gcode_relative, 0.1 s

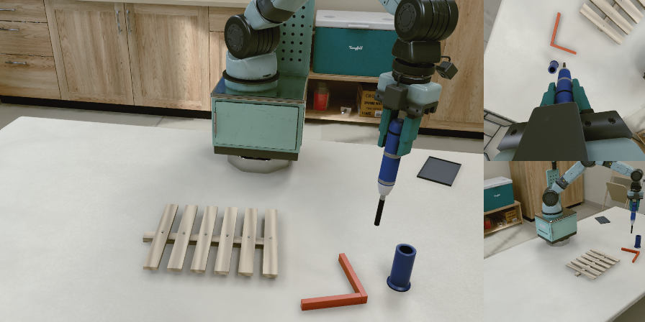R 476 303 309, 3 -5 -100, -67 -74 2, 32. Camera 1276 149 682, -87 -14 -47, -16 99 1

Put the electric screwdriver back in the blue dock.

G91 G1 X5.2 Y14.3 Z-4.7 A0.5 B0.1 C0.4 S0.0
